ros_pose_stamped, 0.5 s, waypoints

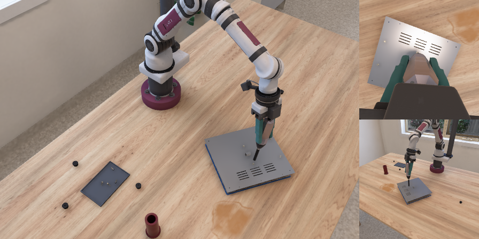R 495 -76 205, 22 -9 -97, -34 -94 1, 33. Camera 638 -694 986, -39 50 -77, 78 62 1
pose: {position: {x: 0.4947, y: -0.0765, z: 0.2053}, orientation: {x: 0.977, y: -0.173, z: 0.119, w: 0.025}}
gripper: {position: 0.0329}

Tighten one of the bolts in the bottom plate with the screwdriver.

pose: {position: {x: 0.4963, y: -0.0755, z: 0.1901}, orientation: {x: 0.977, y: -0.173, z: 0.119, w: 0.025}}
gripper: {position: 0.0003}
